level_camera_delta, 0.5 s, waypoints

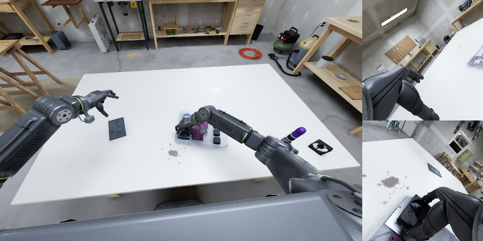R 21 641 379, -1 100 -1, -99 -1 13, 65, tips 13 3 105, 20 81 107, 5 78 105, -9 36 47, -19 35 43. L -308 423 386, 11 94 32, -31 34 -89, 79, tips 12 6 104, 20 -85 106, 5 -85 105, -8 -34 56, -18 -33 50. Base. Head -6 54. Camera 1450, 0 81 59, 100 0 0

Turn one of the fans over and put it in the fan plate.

R501511502496499502485t500511500i500499501m500493500r500499500l500500500 L500500500500500500501t500501500i500500500m500500500r500500500l500500500 B500500500 E500500
